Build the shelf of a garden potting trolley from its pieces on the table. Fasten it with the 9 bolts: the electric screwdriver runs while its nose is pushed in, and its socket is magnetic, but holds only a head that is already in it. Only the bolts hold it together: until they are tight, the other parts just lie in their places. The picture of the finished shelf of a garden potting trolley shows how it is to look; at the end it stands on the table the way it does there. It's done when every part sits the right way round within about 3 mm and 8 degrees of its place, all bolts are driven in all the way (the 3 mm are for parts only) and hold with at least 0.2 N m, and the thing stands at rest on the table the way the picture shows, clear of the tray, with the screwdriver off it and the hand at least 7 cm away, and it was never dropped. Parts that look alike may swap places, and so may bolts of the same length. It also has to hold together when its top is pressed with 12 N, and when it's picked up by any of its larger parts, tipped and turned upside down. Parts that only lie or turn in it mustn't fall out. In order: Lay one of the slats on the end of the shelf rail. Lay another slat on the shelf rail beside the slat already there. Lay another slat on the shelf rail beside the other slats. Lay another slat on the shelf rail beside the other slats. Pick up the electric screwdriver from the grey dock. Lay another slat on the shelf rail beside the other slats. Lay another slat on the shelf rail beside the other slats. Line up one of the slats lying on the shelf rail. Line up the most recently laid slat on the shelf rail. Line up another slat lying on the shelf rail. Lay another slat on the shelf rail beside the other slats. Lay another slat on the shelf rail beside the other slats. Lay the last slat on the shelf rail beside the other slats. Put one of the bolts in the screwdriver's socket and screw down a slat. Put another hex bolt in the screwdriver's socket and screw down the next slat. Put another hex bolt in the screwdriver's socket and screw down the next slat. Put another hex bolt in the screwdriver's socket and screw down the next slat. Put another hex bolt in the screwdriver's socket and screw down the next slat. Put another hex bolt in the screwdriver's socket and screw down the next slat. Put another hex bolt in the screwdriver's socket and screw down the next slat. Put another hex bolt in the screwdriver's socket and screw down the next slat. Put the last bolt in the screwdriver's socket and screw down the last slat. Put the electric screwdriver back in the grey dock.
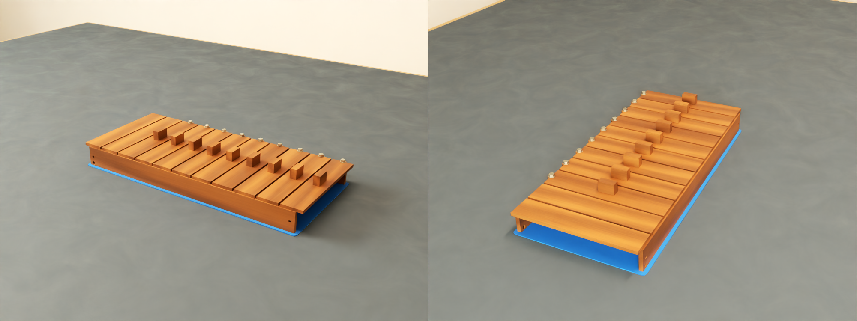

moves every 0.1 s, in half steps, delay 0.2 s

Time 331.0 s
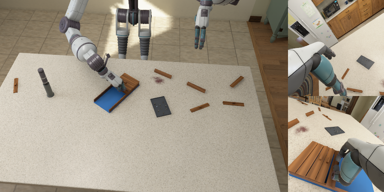C550 R458832542513598515575500434004t525539633i527573635m509556579e369784645 L571730547499600500509500600119t521514652i530370654m506370654e641726651

hold
hold
hold
hold
hold
hold
hold
hold
hold
hold
hold
hold
hold
hold
R500502500
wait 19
Rt500505499
R500502500
hold
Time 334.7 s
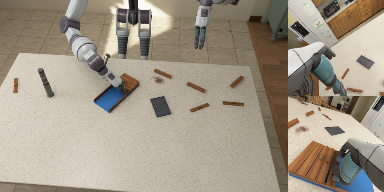C550 R458833542513598515575500434004t525539633i527573635m509556579e369784645 L571730546499600500509500600119t521514652i530370654m506370654e641726651

hold
hold
hold
hold
hold
hold
hold
hold
hold
hold
hold
hold
hold
hold
hold
hold
hold
hold
hold
hold
hold
hold
hold
hold
Rt501505498
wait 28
R500500500
R500498500
R502496500
R502496498
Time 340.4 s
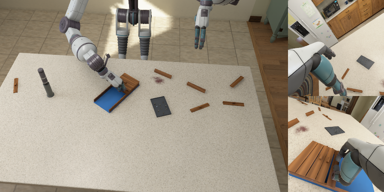C550 R458833542513598515575500434004t524540633i527573635m509556579e370785645 L571730547499600500509500600119t521514652i530370654m506370654e641726651

R502500498
hold
R500504500
R500504500
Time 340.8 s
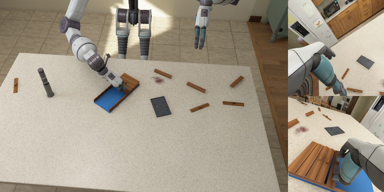C550 R458832542513598515575500434004t524540633i527573635m509556579e370784645 L571730547499600500509500600119t521514652i530370654m506370654e641726651

hold
R500502500
hold
hold
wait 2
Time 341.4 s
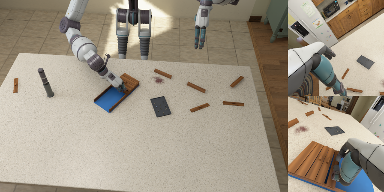C550 R458833542513598515575500434004t525540633i527573635m509556579e370785645 L571730547499600500509500600119t521514652i530370654m506370654e641726651

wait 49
Rt500502499i500498499
Rt500499500i500499500
Ri500501500
Rt500499500
Rt500499500i500501500
Rt500498500i500502500
Rt500494502i499507500m500500501
Rt500491502i498512500m500499506
Rt500490502m500498509
R500502500t500492501i499504500m500498509
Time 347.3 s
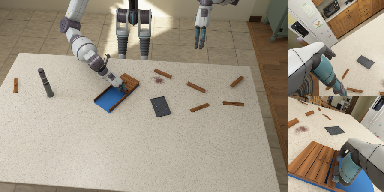C550 R458833542513598515575500434011t524536633i527578635m509556579e370785645 L571730547499600500509500600119t521514652i530370654m506370654e641726651

Rm500500507
Rt500499500m500500506
Rt500504499i500498499m500500502
Rt500506499i501496499m500500496
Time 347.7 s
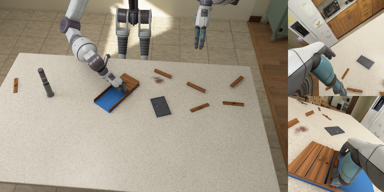C550 R458833542513598515575500434021t524528633i525585635m509554590e370785645 L571730547499600500509500600119t521514652i530370654m506370654e641726651

Rt500506499i501495499m500499496
Rt500505499m500500496
R500496500t499499501i499503501m500500504
R500490500t500498501i499504501m500501505
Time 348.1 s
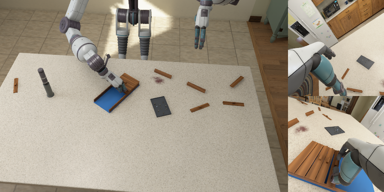C550 R458833542513598515575500434013t524534632i526581634m509554588e370785645 L571730547499600500509500600119t521514652i530370654m506370654e641726651

R500480498
R498470496
R496468494
R494472495
